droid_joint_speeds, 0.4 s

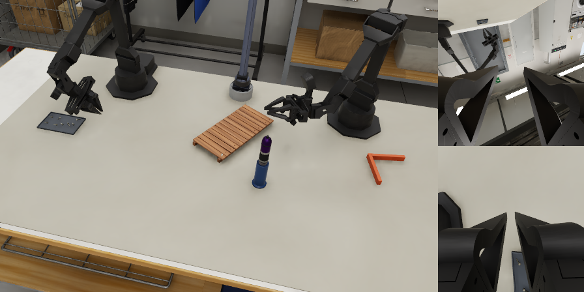R joints -13 8 113 20 81 -105, 354 -468 82, -26 40 -88, 95 -3 -30, 11. L joints 35 0 141 138 59 10, 333 134 196, 34 -94 1, 91 33 26, 36. Camera 1261 138 887, -72 -12 -69, -21 98 4

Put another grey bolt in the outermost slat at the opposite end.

[-0.31, 0.17, -0.11, -0.09, 0.14, -0.94, 0.83, 0.00, 0.00, 0.00, 0.00, 0.00, 0.00, 0.46]
